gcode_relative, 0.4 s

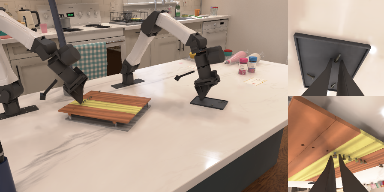R 250 -71 816, 11 57 -81, -99 17 -2, 10. L 496 416 777, 29 11 -95, -35 94 0, 13. Camera 1176 -420 1209, -75 55 -37, 60 80 -3

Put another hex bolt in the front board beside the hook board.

T2 G91 G1 X-2.5 Y-0.1 Z5.0 A-0.2 B1.6 C-0.9 S13.3
